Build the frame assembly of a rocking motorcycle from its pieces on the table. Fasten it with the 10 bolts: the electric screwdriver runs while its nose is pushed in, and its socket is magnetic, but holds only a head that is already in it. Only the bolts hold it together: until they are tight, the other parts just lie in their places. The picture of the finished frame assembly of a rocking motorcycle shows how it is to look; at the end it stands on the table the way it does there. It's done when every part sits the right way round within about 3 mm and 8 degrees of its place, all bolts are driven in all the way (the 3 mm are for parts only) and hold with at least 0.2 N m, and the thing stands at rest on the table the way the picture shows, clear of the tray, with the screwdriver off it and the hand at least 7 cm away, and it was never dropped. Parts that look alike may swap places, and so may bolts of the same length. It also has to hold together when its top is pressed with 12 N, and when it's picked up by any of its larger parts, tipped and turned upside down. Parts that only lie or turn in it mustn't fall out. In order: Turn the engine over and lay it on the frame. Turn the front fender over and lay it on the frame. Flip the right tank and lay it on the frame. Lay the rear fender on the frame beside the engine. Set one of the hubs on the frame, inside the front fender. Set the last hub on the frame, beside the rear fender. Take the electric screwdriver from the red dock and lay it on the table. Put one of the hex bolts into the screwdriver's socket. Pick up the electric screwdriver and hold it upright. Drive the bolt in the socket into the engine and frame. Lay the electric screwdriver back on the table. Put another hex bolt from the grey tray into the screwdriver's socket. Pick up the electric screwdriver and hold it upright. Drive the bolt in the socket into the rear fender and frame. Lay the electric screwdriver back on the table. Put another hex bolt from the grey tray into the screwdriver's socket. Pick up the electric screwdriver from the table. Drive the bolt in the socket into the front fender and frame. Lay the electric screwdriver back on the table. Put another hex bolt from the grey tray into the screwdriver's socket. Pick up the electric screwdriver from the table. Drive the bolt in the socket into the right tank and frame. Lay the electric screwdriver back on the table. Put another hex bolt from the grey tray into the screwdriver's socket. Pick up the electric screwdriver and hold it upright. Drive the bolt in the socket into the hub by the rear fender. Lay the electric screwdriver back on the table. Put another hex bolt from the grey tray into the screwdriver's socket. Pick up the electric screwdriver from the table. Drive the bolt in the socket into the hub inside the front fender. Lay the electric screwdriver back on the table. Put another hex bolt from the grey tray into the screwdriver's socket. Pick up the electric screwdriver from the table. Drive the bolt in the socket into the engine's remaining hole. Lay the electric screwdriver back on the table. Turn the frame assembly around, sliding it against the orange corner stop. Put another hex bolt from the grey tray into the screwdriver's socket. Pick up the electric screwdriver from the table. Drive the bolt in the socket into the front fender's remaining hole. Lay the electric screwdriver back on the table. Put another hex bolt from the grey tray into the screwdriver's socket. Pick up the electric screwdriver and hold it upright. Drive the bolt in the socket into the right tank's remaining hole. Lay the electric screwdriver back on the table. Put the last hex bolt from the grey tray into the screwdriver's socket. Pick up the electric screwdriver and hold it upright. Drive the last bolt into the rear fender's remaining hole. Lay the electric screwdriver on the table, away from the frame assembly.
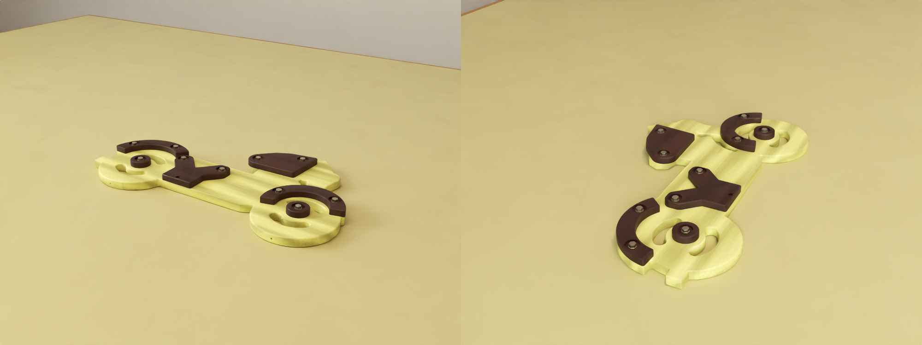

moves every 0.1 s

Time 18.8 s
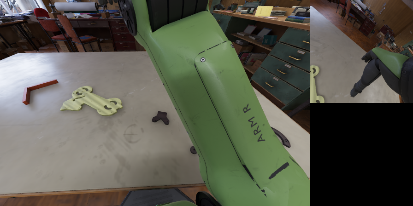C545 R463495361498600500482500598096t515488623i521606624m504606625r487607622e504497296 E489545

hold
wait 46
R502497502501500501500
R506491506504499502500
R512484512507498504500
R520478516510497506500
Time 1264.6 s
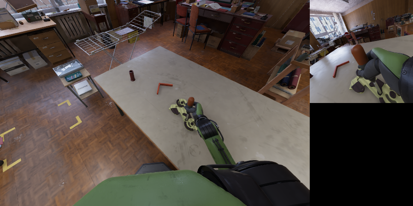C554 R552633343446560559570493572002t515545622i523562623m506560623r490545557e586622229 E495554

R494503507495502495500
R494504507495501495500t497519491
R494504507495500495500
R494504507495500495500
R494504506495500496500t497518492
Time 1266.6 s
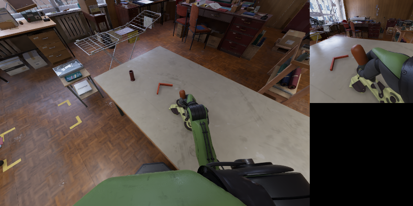C554 R544631351457580542566496575002t514545622i523562623m507560623r490545557e563631249 E495554

hold
hold
hold
hold
hold
hold
hold
hold
hold
hold
hold
hold
hold
hold
hold
Ri500496499
hold
hold
hold
hold
hold
hold
hold
hold
hold
hold
hold
Rt498518491
hold
Rt498518492
hold
hold
Rt498519491
hold
hold
hold
hold
hold
hold
hold
hold
hold
hold
hold
hold
hold
hold
hold
hold
Rt499519491
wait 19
Rm499491495
hold
hold
hold
hold
hold
hold
hold
hold
hold
hold
hold
hold
hold
R500493499
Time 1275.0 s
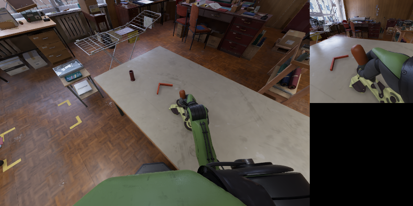C554 R544631351457580543566496575001t515545622i523562623m506560623r490545557e563631249 E495554

R500483499501500499500
R500476500504499498500
R500476500508498498500
R500482500508498499500
hold
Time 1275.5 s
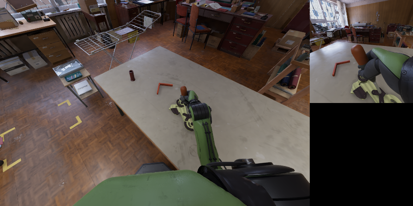C554 R544621351458577548565488575001t515545622i523562623m506560623r490545557e565630250 E495554

hold
R500499500
hold
hold
hold
B500500497
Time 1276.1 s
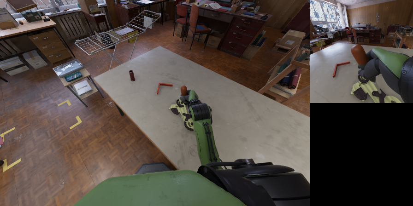C554 R544621351458576549565487575001t515545622i523562623m506560623r490545557e565630250 E495554

R505499498500501499500 B500500486
R515499494501503499500 B500500468
R526499489501506500500 B500500451
R529499487500507500500 B500500444
R521499490500505500500 B500500449
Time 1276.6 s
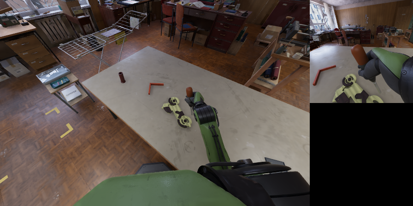C554 R552621348462576552570487571001t515545622i523562623m506560623r490545557e577627246 E495554

R505499498 B500500463
R486498506500497499500 B500500483
R473498511500494499500
R471498511500494500500
R480499507500495500500
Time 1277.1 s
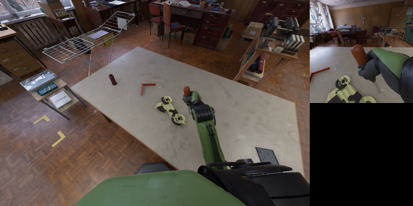C554 R546621350459576550566487574001t515545622i523562623m506560623r490545557e569629248 E495554

R490499502
hold
hold
hold
hold
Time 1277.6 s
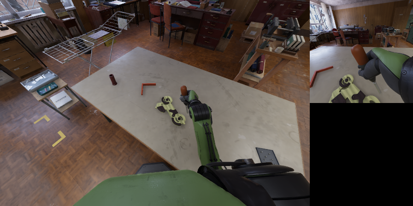C554 R544621351458576549564487575001t515545622i523562623m506560623r490545557e565630249 E495554

hold
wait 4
R501499500
R508503505498502498500
R518509510495503496500
R529514514492506494500
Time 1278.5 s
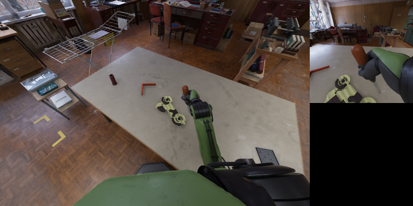C554 R549624354462579547566488574001t515545622i523562623m506560623r490545557e568629252 E495554

R537517515491508493500
R544516514490509493500
R548515510490510492500
R549512506490511492500
R550510503489512493500
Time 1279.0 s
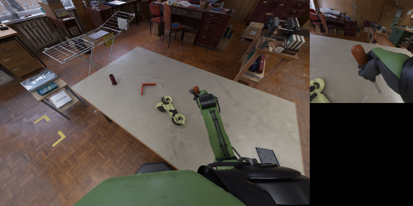C554 R572633360480591537577492563001t515545622i523562623m506560623r490545557e579624260 E495554

R550509500488513493500
R549509497488513494500
R547510494489513495500
R545510492489513495500
R543509490488514496500
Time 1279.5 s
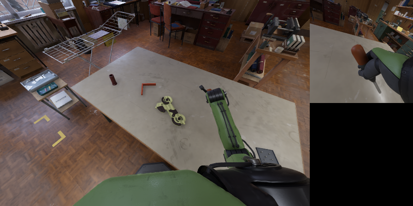C554 R596639357495598520589496545001t515545622i523562623m506560623r490545557e588617266 E495554

R542509489488514497500
R540510488488515498500
R538510486489515498500
R537509485489515499500
R536510483489515499500t499518492
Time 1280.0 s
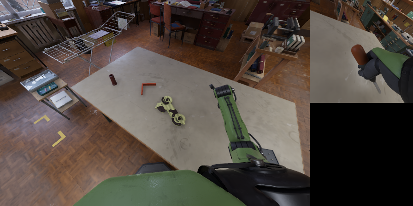C554 R616646351499600500598501520001t515545622i523562623m506560623r490545557e593611272 E495554

R536510482489515499500
R536510480490515499500
R535508479490515499500
R535508477491516500500
R536508474491516499500
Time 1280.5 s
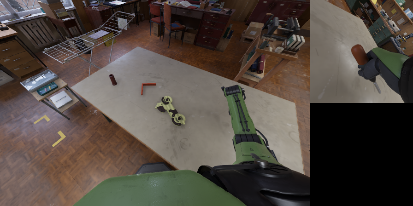C554 R635652340496598483600502491001t515545622i523562623m506560623r490545557e596606277 E495554

R536508471491516499500
R536509467492515499500
R533512466493514499500
R527518469495510499500
R519522476498506499500
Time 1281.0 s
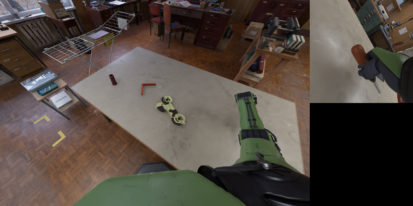C554 R652660324491596472595499468001t515545622i523562623m506560623r490545557e600600280 E495554

R510521486
R503515494501501500500
R499508499501500500500
hold
hold
hold
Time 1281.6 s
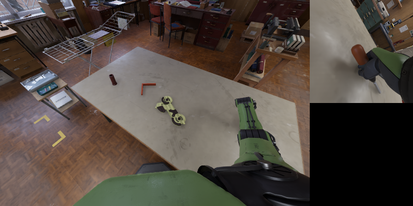C554 R654666322491596473594500467001t515545622i523562623m506560623r490545557e599601280 E495554

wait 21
R500500500t499511495i500497499m499495497
R501499500t500502500i500499500m500499500r500499500
Rt500499500i500501500m500501500r500500501
Rt500498500i500503500m500502500r500501500
Rt500498499i500504500m500503499
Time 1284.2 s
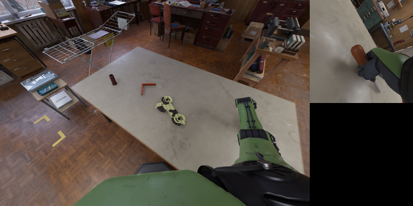C554 R654666322491596473594500467006t515542623i524564623m506563624r490545558e599601280 E495554

hold
Rm500501499r500499500
Rt499500500
Rt499490501i500504501m500502500r500499502
Rt499486501i500506501m500504500r500497504
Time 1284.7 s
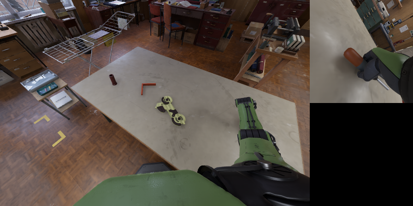C554 R654666322491596473594500467013t515539623i524567623m506567624r490545558e599601280 E495554

Rt499484501i500506502m500504501r500498505
Rt500488500i500504501m500503501r500498504
Rt500490500i500506501m499505501r500498504
Rt500495500i500503500m500502500r500498503
Rt500494500i500508500m500508500
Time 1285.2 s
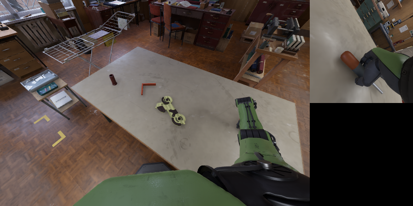C554 R654666322491596473594499467042t515518624i524576625m506574626r490541564e600600280 E495554

Rm500506500
Ri500503500
Ri500499500m500501500
R500498500
R500492500499500500500
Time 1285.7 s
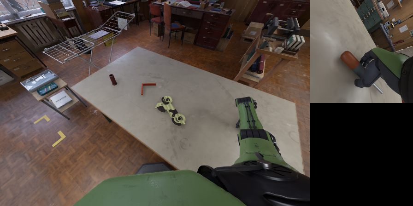C554 R654665322491596473594499467052t514514624i524581625m506580625r490540566e600600280 E495554

R500484500498501499500
R500476500498501499500
R500473500497502499500
R500476500497503500500
R500482500498503501500
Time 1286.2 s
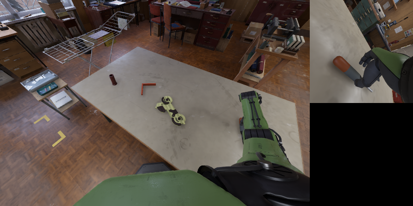C554 R654654322491595469593497464052t514514624i524581625m506580625r490540566e602598280 E495554

R500490500
hold
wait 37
Rt500498501i499502501m500498499
Rt500492501i497509501m499484492
Rt501483501i495518500m499471477
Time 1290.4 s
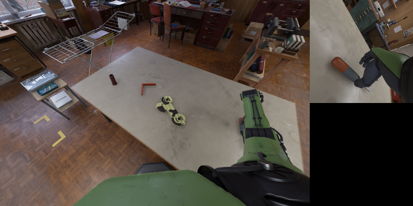C554 R654652322491595469593497463054t514511625i523584626m506575623r490540566e602597280 E495554

Rt501479499i495518499m500469460
Rt500483498i494515497m500480460
Rm501493475
Rt500496499
Rm500500497
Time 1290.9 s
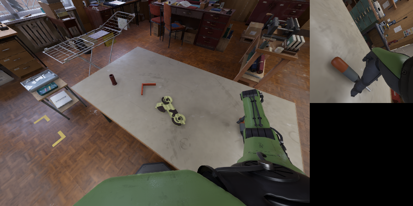C554 R654652322491595469593497463070t515488623i515602625m506544576r490540566e602597280 E495554

Ri500503499m500500498
hold
hold
hold
R501500499500501500500 B500500494
R506500494499502499500 B500500481
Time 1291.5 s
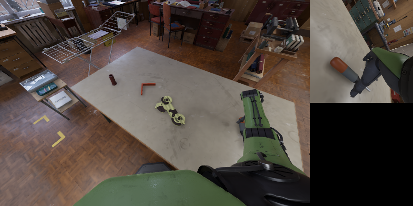C554 R655652322490595469592497462072t515488623i515605624m506544574r490540566e602597281 E495554

R516501484498504499500 B500500463
R525503474497507499500 B500500448
R529504470497508500500 B500500436
R525503473498507500500 B500500431
R518501480499505500500 B500500430
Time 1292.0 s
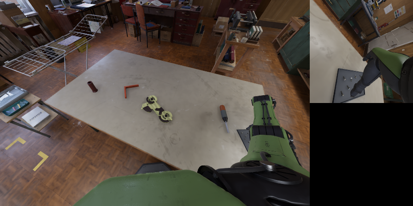C554 R667654309487593466587494452072t515487623i515605624m506544574r490540566e604592283 E495554

R508500490 B500500435
R499499502 B500500444
R488499513501497500500 B500500458
R479498523501494499500 B500500475
R472496528502492499500
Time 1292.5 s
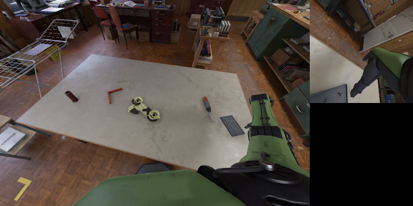C554 R663653314489594467589495456072t515487623i515605624m506544574r490540566e605593281 E495554

R471496528503492500500
R477497522503494501500
R487499513502497501500
R494500506501498501500
hold
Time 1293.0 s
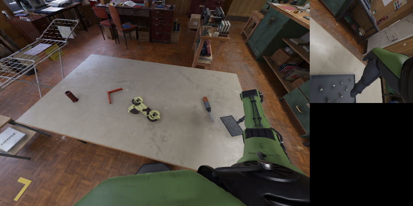C554 R654652322491595469593497463072t515487623i515605624m506544574r490540566e602597280 E495554

hold
hold
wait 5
Rt500501500i500499500
R498501501501501498500t500509501i500491501
R495503504504503496500t500513501i500488501
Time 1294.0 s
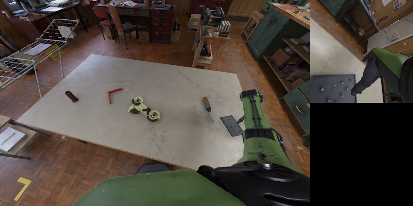C554 R654653322492595470592496462063t515493624i515598626m506544574r490540566e602598280 E495554

R492506506507504494500t500514499i500489499
R489507508509506492500t500512493i500489491
R486509508511507492500t500513486i500487483
R485509508512508492500t501511485i501489485
R484509507512508492500t501512489i501491491
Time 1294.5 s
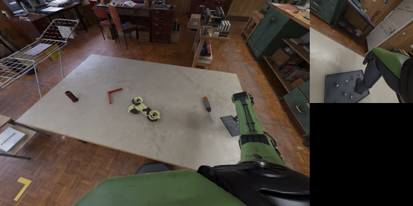C554 R648657327503599489586491450031t516514610i516577609m506544574r490540566e600603276 E495554

R483508506513508492500t501512495i501490498
R483508505513508493500t501510498i501493499
R484507504512507494500t501508500i501495500
R487509503510506496500t500500499i500499499
R491513502507504498500t499496499i500497499m500500498r500500499
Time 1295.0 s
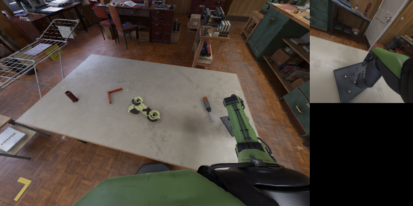C554 R641661329513599507579494439015t517526607i517569608m506544574r490540566e598608270 E495554

R495511501504502500500t500499499i501494498m500500497r500500497
Rm500500497
R499501501t501503499i501495499m500500497r500500497
Rt500503499i500497500m500500497r500500497
Rt500503499m500500497
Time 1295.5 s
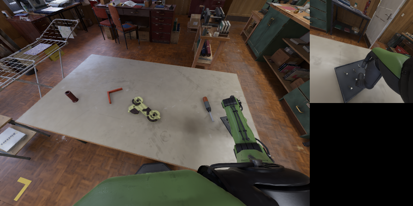C554 R640663330514599510578496437011t517527605i518562606m506544569r490540561e597610269 E495554

Rt500503500m500500497r500501497
Rt500501502i499504502m500500506r500500506
Rr500500506
Rt500499501
Ri500501500
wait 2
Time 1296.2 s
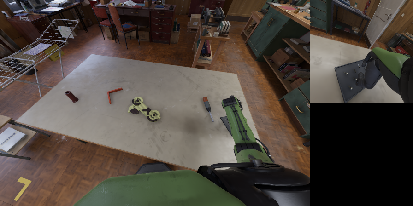C554 R640663330514599510578496437012t517528606i518566608m506544574r490540566e597610269 E495554

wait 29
R501501501
R503505503501500501500
R504508506501500502500
R505510507501501502500
R505510506501501502500
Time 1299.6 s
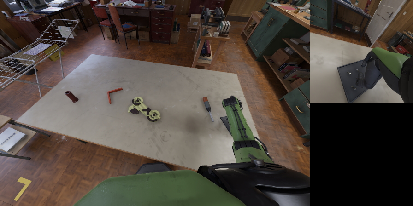C554 R641666332511599511577498437012t517528606i518566608m506544574r490540566e596609272 E495554

R503511503501500501500
R501508501501500501500
R500504500
hold
hold
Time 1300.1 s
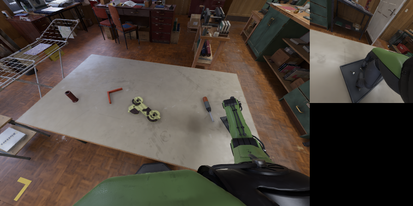C554 R642670333510599512577500436012t517528606i518566608m506544574r490540566e595609274 E495554

Rt500503500i500496500
Rt500505500i500495500
Ri500495500
hold
Ri500498500
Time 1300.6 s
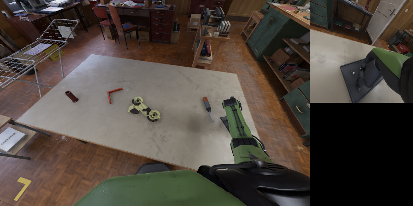C554 R642670333510599512577500436004t517533606i518561608m506544574r490540566e595609274 E495554

Rt500499500
Rt501500499i501496498m500500499r500500499
Rt501503498i501494497m500500497r500500497
Rt501505497i501494497
Rt500501501i500502501m500500501r500500502
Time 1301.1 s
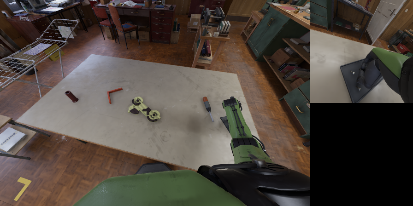C554 R642670333510599512577500436000t518536605i519555606m506543572r490541563e595609274 E495554

Ri499504502r500500503
hold
Rm500500501
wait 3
R500501500
R500503500
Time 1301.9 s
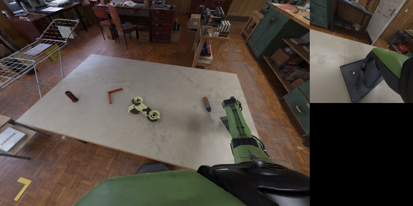C554 R642670333510599512577500436002t518535607i518559608m506543574r490541566e595609274 E495554

R499504500t500501500
Rt500503499i500497499m500500499r500500499
R499502500500499500500t500505498i501495498m500500497r500500497
Rt500506497i501495497
R500501500500500500500m500500497r500500497
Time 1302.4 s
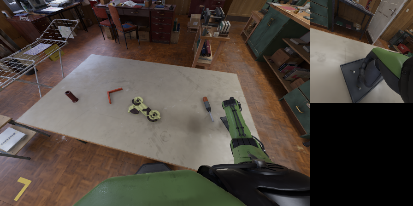C554 R642671333509599513578501437000t518540604i519555605m506543571r490541563e594609274 E495554

Ri500498499m500500497r500500497
Rt500501500i500498500m500500497
Rt500502500i500497500m500500497r500500497
Rm500500497
Rt500503499i500496499m500500497r500501497
